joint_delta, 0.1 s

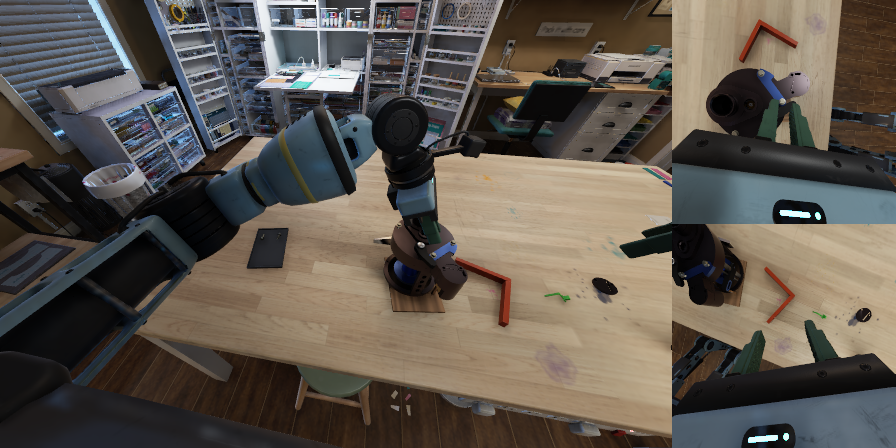R joints 134 78 -85 109 100 -85 -2, 492 -394 273, 30 21 -93, 57 -82 0, 56. L joints 109 5 -65 81 88 -84 -23, 509 -113 223, -6 -50 -87, -99 11 0, 17. Torso joints 374. Base. Head 10 45. Camera 206 14 518, 70 12 -70, 17 -99 0

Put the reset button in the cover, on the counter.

L508497506496505492502500
